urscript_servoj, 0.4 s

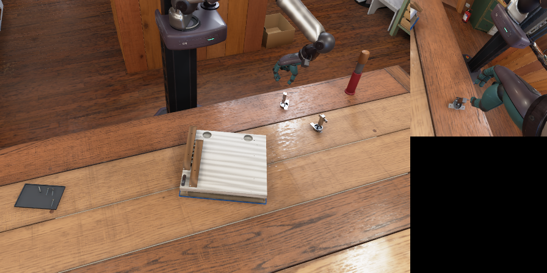R joints -59 65 -36 60 -153 -101 -16, 437 320 145, -1 0 -100, -75 -67 0, 35, tips 15 22 124, 23 72 125, 6 72 125, -10 40 66, -21 39 59. Torso joints 702. Base. Camera 1467 -368 1087, -64 21 -74, 31 95 1
servoj([-1.0316, 1.1425, -0.6367, 1.0455, -2.6746, -1.7566, -0.2752])
rq_move(163)
set_thumb([0.015, 0.022, 0.124])
set_index([0.023, 0.072, 0.125])
set_middle([0.006, 0.072, 0.125])
set_ring([-0.010, 0.040, 0.066])
set_little([-0.021, 0.039, 0.059])
set_torso([0.702])
set_base([0.000, 0.000, 0.0000])

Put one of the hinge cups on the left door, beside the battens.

servoj([-1.1282, 1.2421, -0.8010, 1.0448, -2.6417, -1.7018, -0.5359])
set_index([0.023, 0.073, 0.125])
set_little([-0.021, 0.039, 0.060])
set_torso([0.703])
